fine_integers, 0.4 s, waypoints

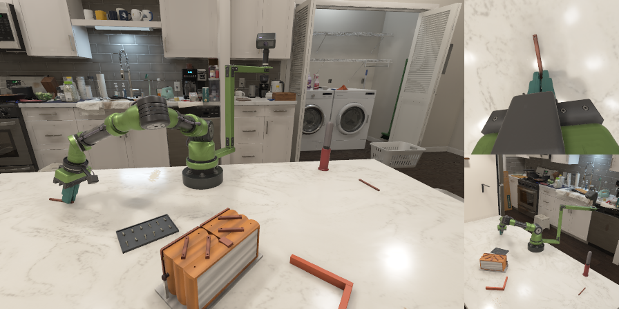R -233 -416 18, -32 -23 -92, -43 90 -7, 7. Camera 634 -599 417, -59 74 -33, 78 62 0
-23331,-41641,1793,5882,-27006,2226,673

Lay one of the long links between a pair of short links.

-19561,-41930,7114,11011,-25628,3099,0
